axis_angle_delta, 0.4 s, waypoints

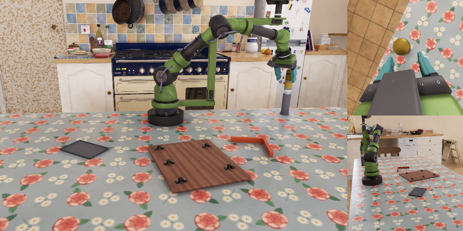R -40 586 190, -28 35 -89, 79 62 0, 66. Camera 1259 -83 433, -95 9 -31, 9 100 1

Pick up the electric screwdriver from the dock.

position: -2.6 3.3 -2.0; rotation: 0.98 0.03 0.18 0.1
